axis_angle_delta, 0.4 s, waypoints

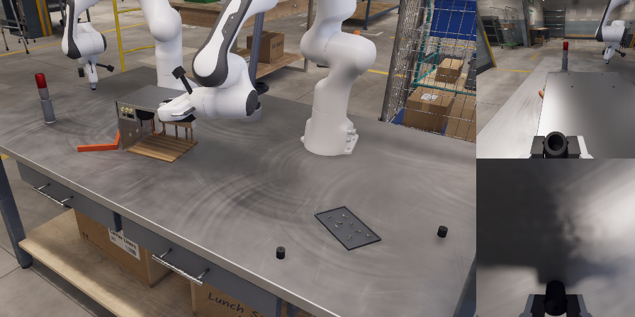R 147 -792 786, 0 0 -100, 50 87 0, 18. L 449 9 962, 16 -97 -18, -99 -17 0, 19. Camera 1266 853 1408, -71 -51 -48, -58 81 0

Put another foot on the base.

right position: 0.1 0.0 2.3; gripper: 0.0
left position: 0.0 0.0 0.0; gripper: 3.0
